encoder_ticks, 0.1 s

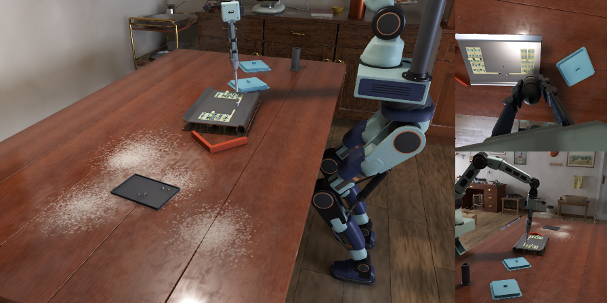R joints 2 35 22 84 -12 69 0, 541 126 195, -9 -1 -100, 38 -92 -2, 36. Torso joints 305. Base. Camera 100 1425 554, 29 -82 -49, -94 -34 0
2066,2442,2301,3005,1911,2834,2052,36,305,0,0,2048

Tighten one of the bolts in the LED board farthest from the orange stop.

2042,2536,2293,2860,1911,2959,2041,0,305,0,0,2048
